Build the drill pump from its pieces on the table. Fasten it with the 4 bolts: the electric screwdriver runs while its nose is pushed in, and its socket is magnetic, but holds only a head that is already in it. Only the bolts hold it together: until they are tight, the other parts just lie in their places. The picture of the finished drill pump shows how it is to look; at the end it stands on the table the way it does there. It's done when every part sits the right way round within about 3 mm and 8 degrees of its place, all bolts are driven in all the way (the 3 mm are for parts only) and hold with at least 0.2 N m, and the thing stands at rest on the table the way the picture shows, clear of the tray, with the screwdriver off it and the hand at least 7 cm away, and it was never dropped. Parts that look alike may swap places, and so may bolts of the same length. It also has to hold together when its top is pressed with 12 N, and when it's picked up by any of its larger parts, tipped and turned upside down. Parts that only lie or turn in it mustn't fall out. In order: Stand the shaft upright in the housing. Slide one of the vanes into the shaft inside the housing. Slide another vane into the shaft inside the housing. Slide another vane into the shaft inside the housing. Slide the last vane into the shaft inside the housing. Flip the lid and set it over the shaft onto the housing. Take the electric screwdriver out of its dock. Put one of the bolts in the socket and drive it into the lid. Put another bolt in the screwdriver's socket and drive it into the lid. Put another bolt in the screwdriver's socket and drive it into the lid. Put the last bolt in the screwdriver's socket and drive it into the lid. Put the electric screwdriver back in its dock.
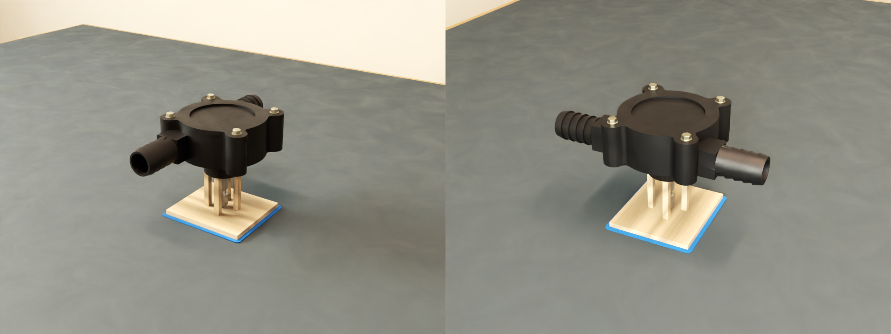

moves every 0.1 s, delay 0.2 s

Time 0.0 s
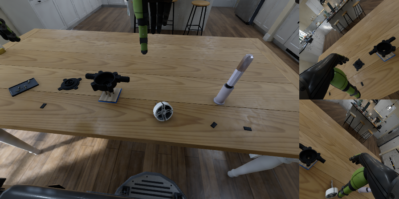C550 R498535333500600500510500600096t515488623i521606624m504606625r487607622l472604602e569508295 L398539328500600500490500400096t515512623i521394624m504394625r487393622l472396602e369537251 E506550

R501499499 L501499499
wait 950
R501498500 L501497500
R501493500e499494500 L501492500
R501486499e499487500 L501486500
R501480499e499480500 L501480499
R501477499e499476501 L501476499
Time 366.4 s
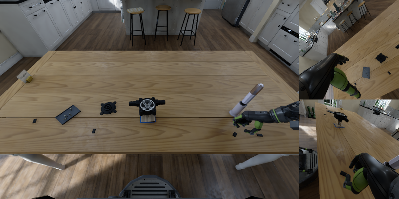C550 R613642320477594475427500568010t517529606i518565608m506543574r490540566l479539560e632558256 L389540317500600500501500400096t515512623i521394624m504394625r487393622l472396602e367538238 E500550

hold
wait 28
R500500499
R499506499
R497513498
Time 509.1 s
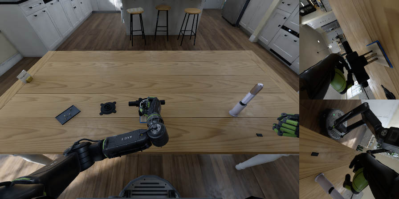C550 R632614317456554571431530434010t518529606i518565608m506543574r490541566l479539559e633553240 L492622345430531564431496427002t518465606i518440608m507455563r490457556l478458551e436617281 E500550

L497499497e498499502
L496499497
L497499498
L497499497
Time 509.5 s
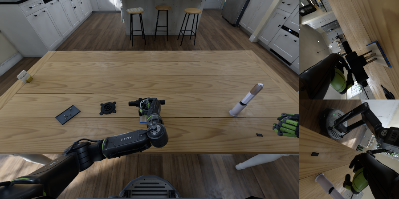C550 R632614317456554571431530434010t518529606i518565608m506543574r490541566l479539559e633553240 L491622344430531565431496427002t518465606i518440608m507455563r490457556l478458551e435617281 E500550

L496499496
L496500495
L496500495
L496501497
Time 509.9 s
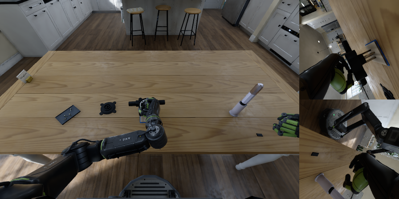C550 R632614317456554571431530434010t518529606i518565608m506543574r490541566l479539559e633552240 L490622343430531564431496427002t518465606i518440608m507455563r490457556l478458551e434617280 E500550

L498502498
hold
L499500499
hold
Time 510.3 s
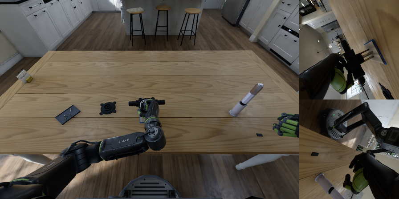C550 R632614317456554571431530434010t518529606i518565608m506543574r490541566l479539559e633553240 L489623342430531564431496427002t518465606i518440608m507455563r490457556l478458551e433618280 E500550

hold
hold
hold
hold
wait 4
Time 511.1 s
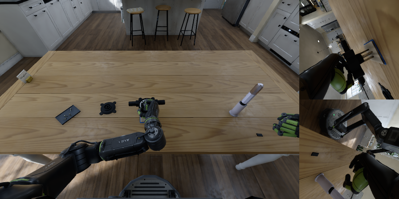C550 R632614317456554571431530434010t518529606i518565608m506543574r490541566l479539559e633553240 L489623342430531564431496427002t518465606i518440608m507455563r490457556l478458551e433618280 E500550

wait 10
Lt500495497
hold
hold
hold
Lt500496498
hold
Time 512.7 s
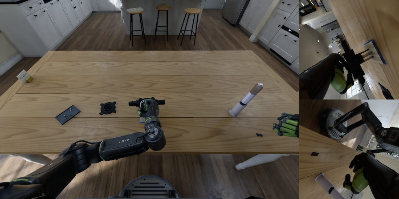C550 R632614317456554571431530434010t518529606i518565608m506543574r490541566l479539559e633553240 L489623342430531564431496427002t518465606i518440608m507455563r490457556l478458551e433618280 E500550

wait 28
Lt500497498
Lt500499499i500501499
Lt500501500i500499500
hold
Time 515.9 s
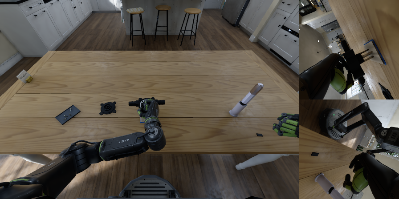C550 R632614317456554571431530434010t518529606i518565608m506543574r490541566l479539559e633553240 L489623342430531564431496427002t518465606i518440607m507455563r490457556l478458551e433618280 E500550

hold
Lt500502500i500498500m500501504r500502502l500501501
Lm500501506r500501504l501502505
Lm500500507l500501504
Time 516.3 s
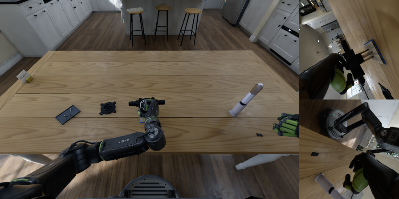C550 R632614317456554571431530434010t518529606i518565608m506543574r490541566l479539559e633553240 L489623342430531564431496427004t518466606i518439608m507456564r490458557l478459551e433618280 E500550

Lt499503500i499497500m500500506r500501507l500501503
Lm499500505r500501505l500500502
Lr500501505
Lm500500502l501500502
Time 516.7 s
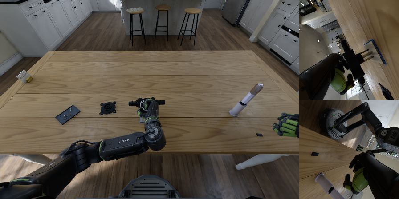C550 R632614317456554571431530434010t518529606i518565608m506543574r490541566l479539559e633553240 L489623342430531564431496427008t517469606i518436608m507456572r490460564l478460555e433618280 E500550

Lm500500501
L499493499l500500502
L499485499l500500502
L498475500502500500500
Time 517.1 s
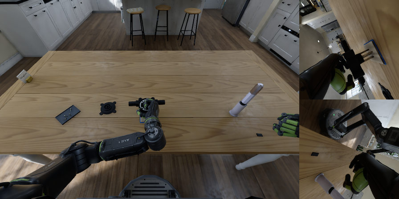C550 R632614317456554571431530434010t518529606i518565608m506543574r490541566l479539559e633553240 L489622342430531564431496427009t517470606i517435608m506457574r490460566l479460558e433618280 E500550

L496468501505500501500
L488469502510500502500
L477475502515501501500l500501501e474491504
L464484502516503498500
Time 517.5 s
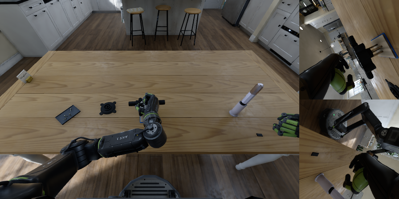C550 R632614317456554571431530434010t518529606i518565608m506543574r490541566l479539559e633553240 L487610343430525567431501427009t517470606i517435608m506457574r490460566l478460559e432615283 E500550

L455492502514505493500
L452499502510505489500
L452503502505505485500e443482476
L455505502500505484500
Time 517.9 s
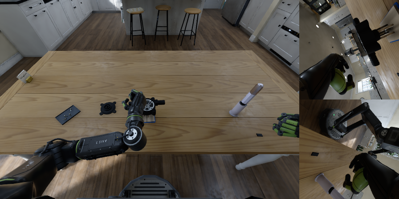C550 R632614317456554571431530434010t518529606i518565608m506543574r490541566l479539559e634553240 L470605344436517575428522434009t517470606i517435608m506457574r490460566l478461560e410611277 E500550

L457504502496504483500
L461503500494503483500
L464504498492501484500
L467503498491500485500e469470483
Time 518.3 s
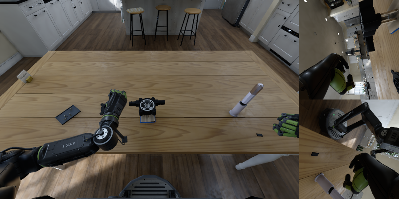C550 R632614317456554572431530434010t518529606i518565608m506543574r490541566l479539559e634553240 L452608345447535578432537437009t517470606i517435608m506457574r490460566l478461560e389600266 E500550

L469501500491500485500
L470498501490499485500
L472496500489498485500
L475495500489497486500
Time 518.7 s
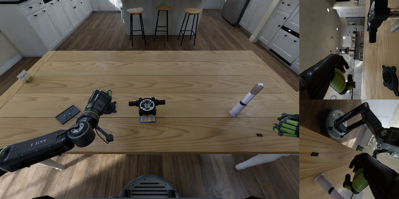C550 R632614317456554571431530434010t518529606i518565608m506543574r490541566l479539559e634553241 L439610344458556571441542431009t517470606i517435608m506457574r490460566l478461560e377587258 E500550

L476495500488496487500
L477495500488495487500
L477495500489494487500
L478493500489493488500
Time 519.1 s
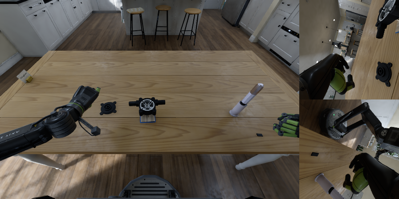C550 R632614317456554572431530434010t518529606i518565608m506543574r490541566l479539559e634553241 L429609344468575558454540421009t517470606i517435608m506457574r490460566l478461560e371574253 E500550

L479492500488492488500
L480491500489491489500
L481490501489490490500
L483488501489489490500
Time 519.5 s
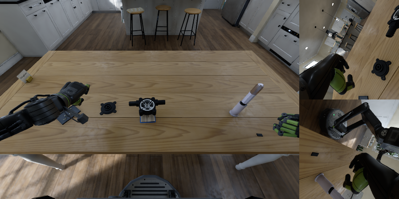C550 R632614317456554572431530434010t518529606i518565608m506543574r490541566l479539559e634553241 L421606344477588541470533411009t517470606i517435608m506457574r490460566l478461560e368566250 E500550

L485488500490489490500
L486486499491488490500
L487484499491487491500
L487482499492486492500
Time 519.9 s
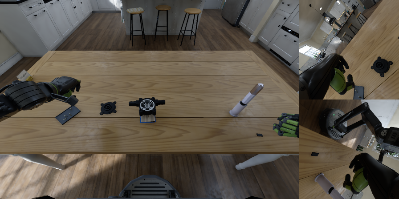C550 R632614317456554572431530434010t518529606i518565608m506543574r490541566l479539559e634553241 L415601343486596523491522403009t517470606i517435608m506457574r490460566l478461560e368563251 E500550

L487481499492485493500
L487480499493484494500
L489480499494484495500
L489479499495484496500
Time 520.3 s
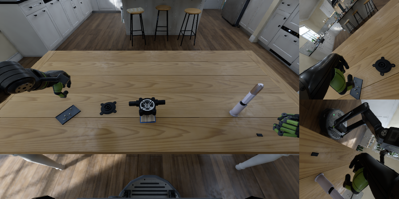C550 R632614317456554572431530434010t518529606i518565608m506543574r490541566l479539559e634553241 L410593342493599509515510402009t517470606i517435608m506457574r490460566l478461560e369563255 E500550

L488477499496483496500
L487477498497484497500
L486479499497486498500e503495512
L487484499498489499500
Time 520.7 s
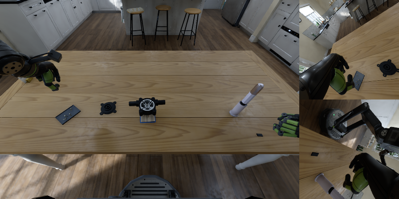C550 R632614317456554571431530434010t518529606i518565608m506543574r490541566l479539559e634553240 L405584341498600502539503408009t517470606i517435608m506457574r490460566l478461560e370564261 E500550

L488489499499492499500
L492494500500495499500
L496498500500498500500
hold
